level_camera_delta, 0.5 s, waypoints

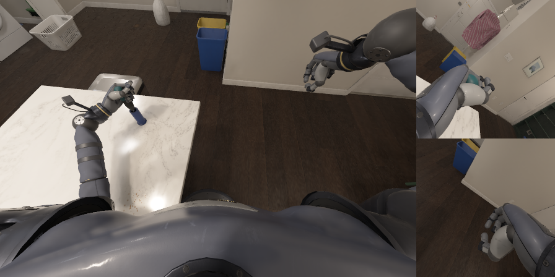R 319 321 364, 0 100 0, 18 0 98, 4, tips 18 33 107, 18 61 108, 7 44 74, -10 41 66, -21 39 60. L -279 394 426, 98 -3 22, 22 8 -97, 0, tips 36 -65 102, 20 -37 69, 6 -36 69, -9 -31 65, -21 -30 63. Base. Camera 596, 0 89 46, 100 0 0

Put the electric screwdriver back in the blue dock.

R500500500500500500499t500500500i501500500m500500500r500500500l500500500 L500506501500500501500t499496497i501492485m499491487r498489489l500488485 B500500500
